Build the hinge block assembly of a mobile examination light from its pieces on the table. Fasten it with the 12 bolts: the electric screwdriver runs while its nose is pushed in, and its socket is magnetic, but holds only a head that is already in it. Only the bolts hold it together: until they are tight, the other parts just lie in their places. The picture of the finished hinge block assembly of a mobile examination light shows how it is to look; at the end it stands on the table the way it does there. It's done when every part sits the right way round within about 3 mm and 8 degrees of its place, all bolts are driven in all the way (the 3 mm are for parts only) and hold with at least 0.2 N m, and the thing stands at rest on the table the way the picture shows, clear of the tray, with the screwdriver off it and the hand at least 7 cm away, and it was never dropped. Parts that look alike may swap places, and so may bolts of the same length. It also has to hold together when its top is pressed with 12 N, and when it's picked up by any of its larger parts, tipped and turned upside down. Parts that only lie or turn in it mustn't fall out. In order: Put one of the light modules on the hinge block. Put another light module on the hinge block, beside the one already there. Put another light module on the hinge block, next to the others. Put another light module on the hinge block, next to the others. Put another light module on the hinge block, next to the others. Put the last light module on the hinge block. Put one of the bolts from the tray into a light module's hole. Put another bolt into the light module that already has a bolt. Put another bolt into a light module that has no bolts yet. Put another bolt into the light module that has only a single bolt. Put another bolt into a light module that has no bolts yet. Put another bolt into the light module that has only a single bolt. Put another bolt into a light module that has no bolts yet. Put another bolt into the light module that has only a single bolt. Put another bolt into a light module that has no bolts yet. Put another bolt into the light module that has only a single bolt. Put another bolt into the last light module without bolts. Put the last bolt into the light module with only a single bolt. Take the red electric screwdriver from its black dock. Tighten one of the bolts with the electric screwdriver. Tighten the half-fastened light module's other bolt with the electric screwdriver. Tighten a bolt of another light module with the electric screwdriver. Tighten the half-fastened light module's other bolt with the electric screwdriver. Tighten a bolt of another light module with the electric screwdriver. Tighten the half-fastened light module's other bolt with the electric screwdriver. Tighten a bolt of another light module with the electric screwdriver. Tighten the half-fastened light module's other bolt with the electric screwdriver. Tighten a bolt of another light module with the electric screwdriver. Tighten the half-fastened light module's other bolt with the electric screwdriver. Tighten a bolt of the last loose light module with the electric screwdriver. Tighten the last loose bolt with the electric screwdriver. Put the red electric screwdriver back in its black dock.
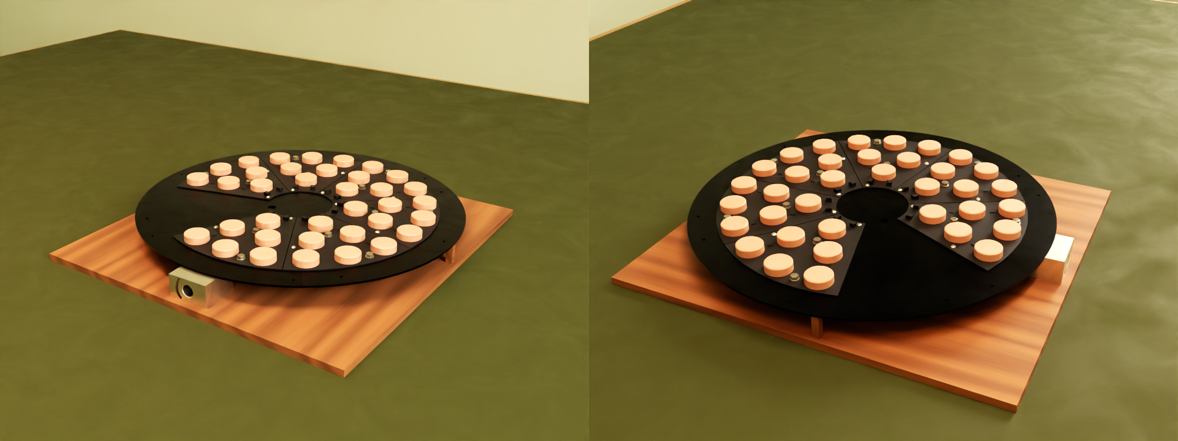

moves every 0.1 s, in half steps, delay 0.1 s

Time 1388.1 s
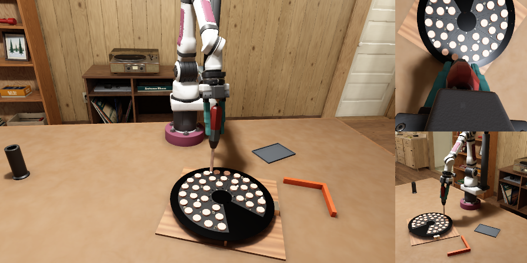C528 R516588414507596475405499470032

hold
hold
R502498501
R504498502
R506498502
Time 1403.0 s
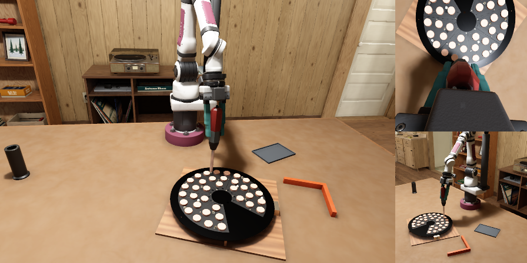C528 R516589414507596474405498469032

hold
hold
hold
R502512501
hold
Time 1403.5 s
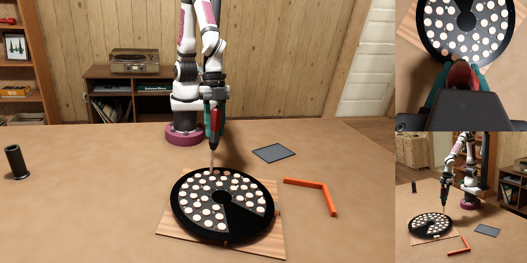C528 R516589414507596474405498469032

hold
R500512500
hold
hold
hold
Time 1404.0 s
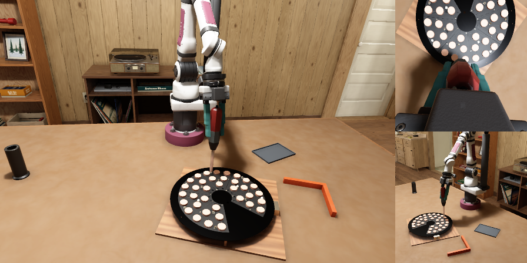C528 R516589414507596474405499469032

R501512503
hold
hold
hold
hold
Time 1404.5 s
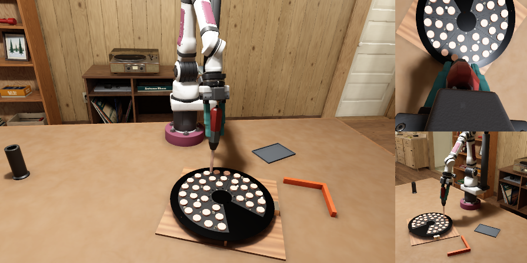C528 R516589414507596474405499469032

hold
hold
hold
hold
hold
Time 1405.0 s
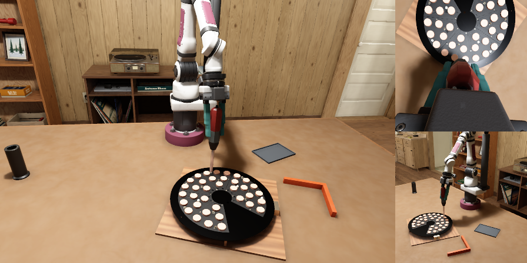C528 R516589414507596474405499469032

hold
R502510501503498499500
R502504501503494499500
R502502501
R502502501501498498500
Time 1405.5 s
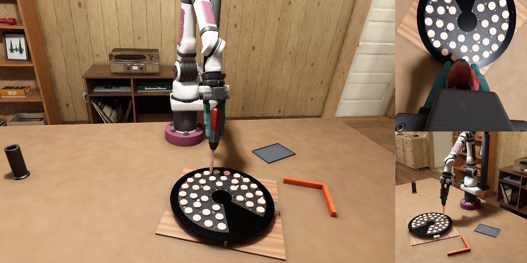C528 R516589414507596475406499467032

R502504501501498498500
hold
hold
hold
hold
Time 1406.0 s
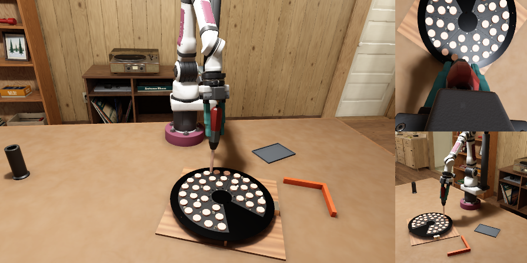C528 R516589414508596475406499466032

hold
hold
R502502501
R502500501
R502498501
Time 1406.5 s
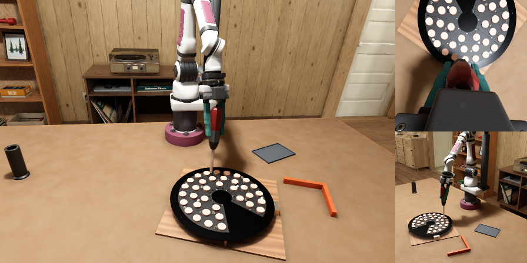C528 R516589414508596475406499466032

R502498501
hold
R500500500
hold
hold
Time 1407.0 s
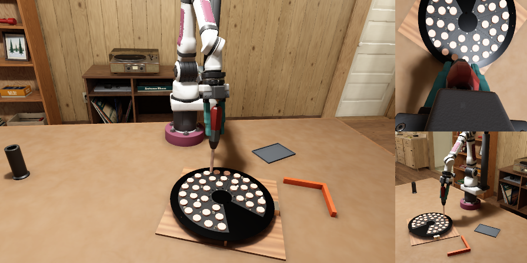C528 R516588414508596475406499466032

hold
hold
hold
hold
R502494501
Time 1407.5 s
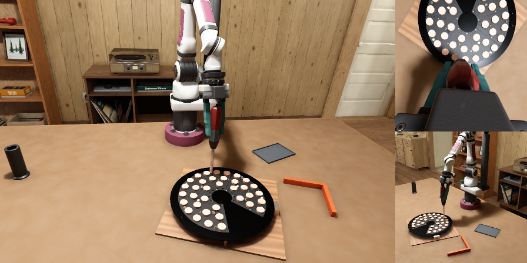C528 R516588414508596475406499466032

R502486501
R503484497500502500500
R509486495500506500500
R510492498500506500500
hold
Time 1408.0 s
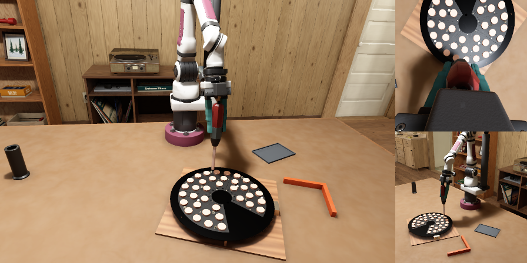C528 R518586413507597475405499469032

hold
hold
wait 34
R496502500
R490506502
R492506503
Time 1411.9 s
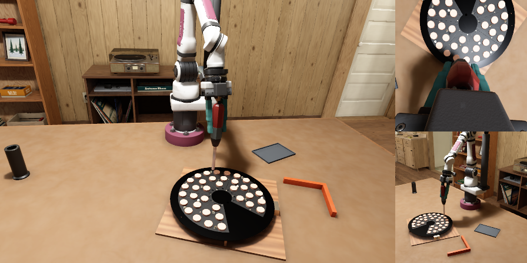C528 R517586413507597475405499469032

R496506500
R498506499
R500504500
R500502500
R499504502
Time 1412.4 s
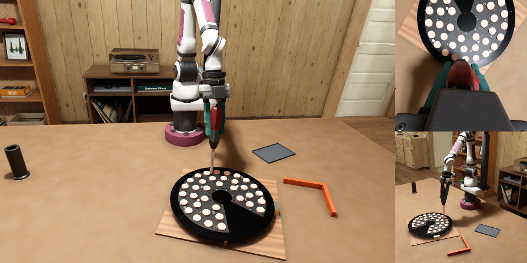C528 R516588414507597475405499469032

R500506500
R502508501
R502510501
R501510503
hold
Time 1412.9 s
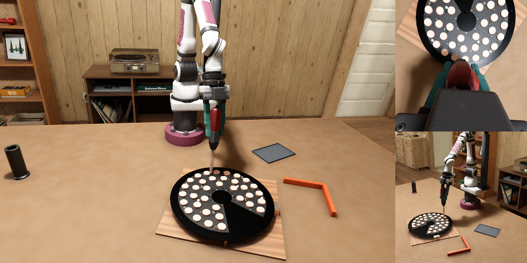C528 R516589414507597475405499469032

R502508501
hold
hold
hold
hold
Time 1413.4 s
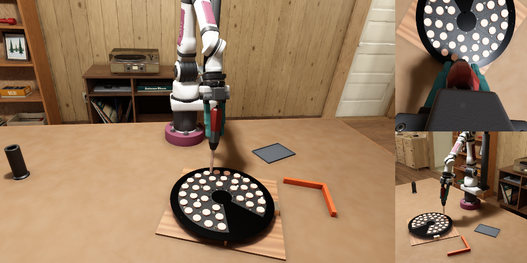C528 R516589414507596475405498469032

hold
R502510501
hold
hold
hold
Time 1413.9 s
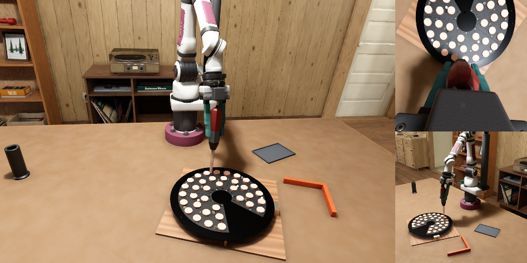C528 R516589414507597475405498469032

hold
hold
hold
R499512502
hold
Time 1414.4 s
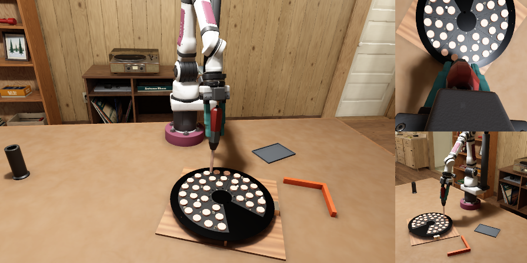C528 R516589414507596475405498469032

hold
R502512501
hold
R500512500
hold
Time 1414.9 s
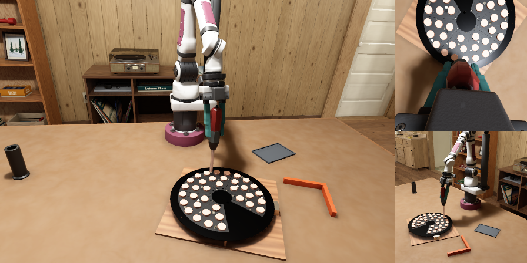C528 R516589414507596475405499469032

hold
hold
R502512501
hold
hold
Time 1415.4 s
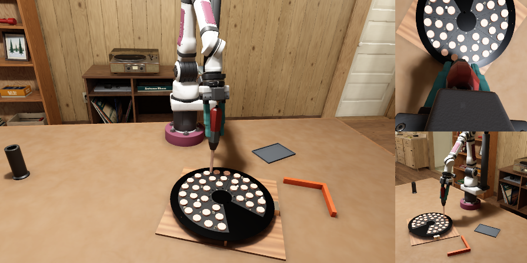C528 R516589414507596475405499469032

hold
hold
hold
hold
hold
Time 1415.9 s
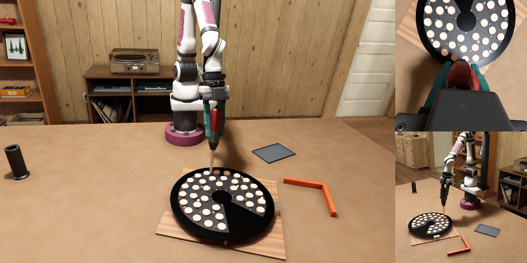C528 R516589414507597475405499469032

hold
hold
hold
R502508501500498500500
R500502500500494500500
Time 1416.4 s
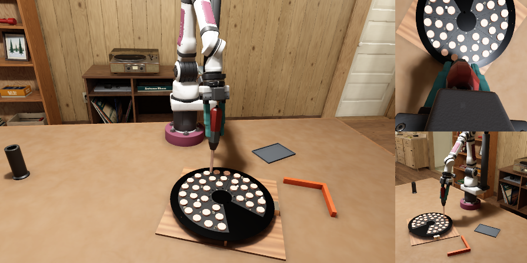C528 R516589414507596475405499469032

R500502500501494498500
hold
hold
hold
hold
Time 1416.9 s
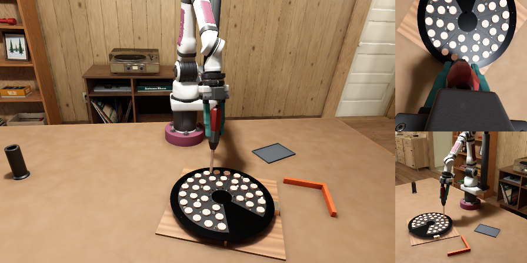C528 R516589414508597475406499466032

hold
hold
hold
R499502502
R500500500
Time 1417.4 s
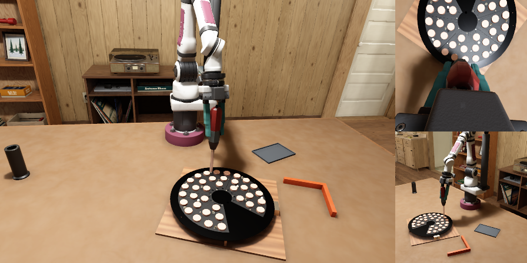C528 R516589414508597475406499466032

R500498500
R500498500
R502498501
hold
hold
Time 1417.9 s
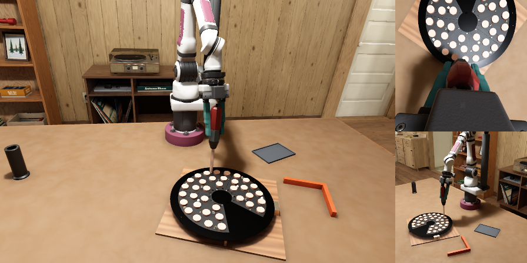C528 R516588414508597475406499466032

hold
hold
hold
hold
hold
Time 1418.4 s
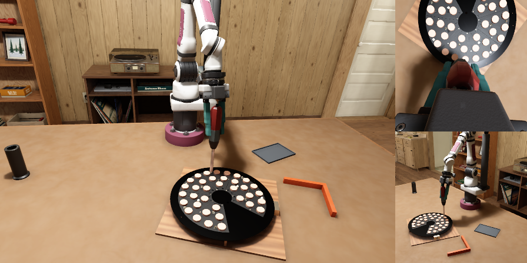C528 R516588414508597475406499466032

hold
R500492500
R498484499
R495484496500504500500
R491488490500506500500
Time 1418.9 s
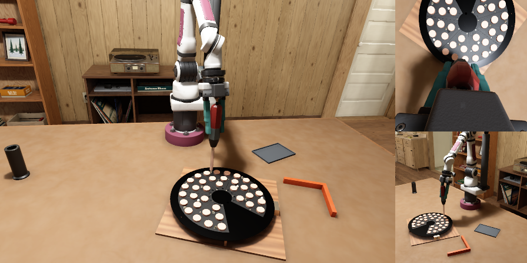C528 R516586414508597475406499467032

R493494491500506500500
hold
hold
hold
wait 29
R503500503
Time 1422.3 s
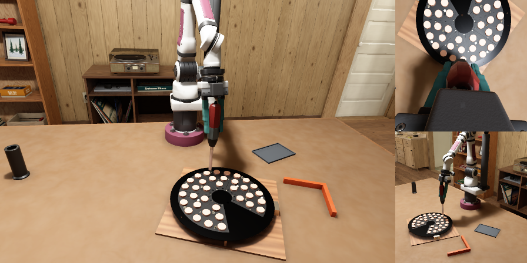C528 R515586412507597475405499470032

R505504509
R505508509
R504508506
R503506503
R502504501
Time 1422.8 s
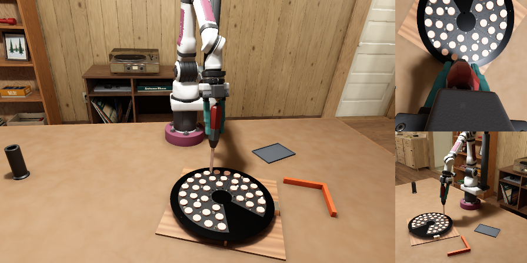C528 R516588414507597475405499470032

R500502500
R500504500
R500506500
R502508501
R502510501
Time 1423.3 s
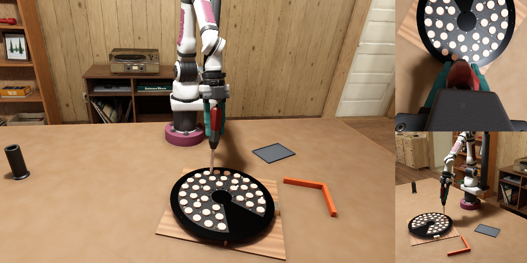C528 R516589414507597475405499470032

R502512501
hold
R498508499
hold
hold
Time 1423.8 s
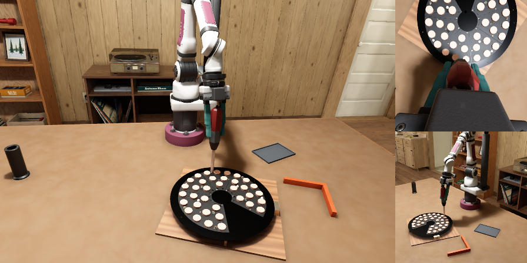C528 R517589414508597475405500470032

R498508499
hold
hold
hold
hold
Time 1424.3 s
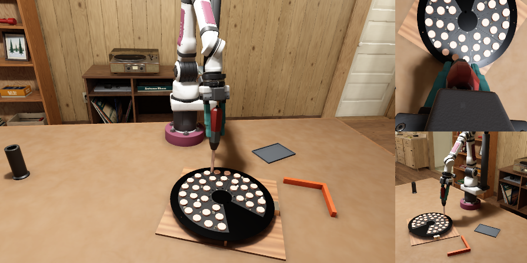C528 R517589414508597476405500470032

hold
R498510499
hold
hold
hold
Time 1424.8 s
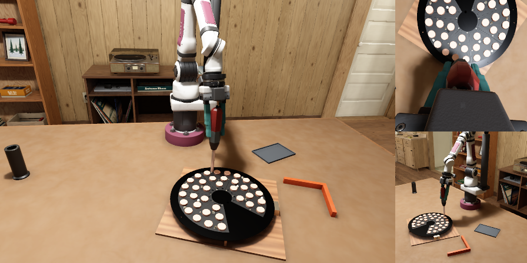C528 R517589414508597476405500470032

hold
hold
R498512499
hold
hold
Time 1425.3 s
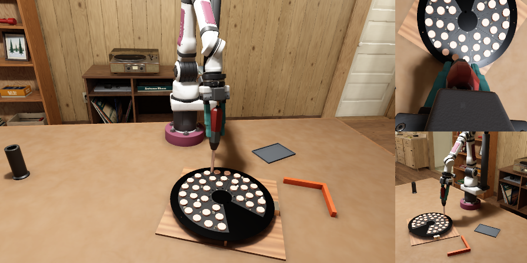C528 R517589414508597476405500470032

hold
hold
R498514499
hold
hold
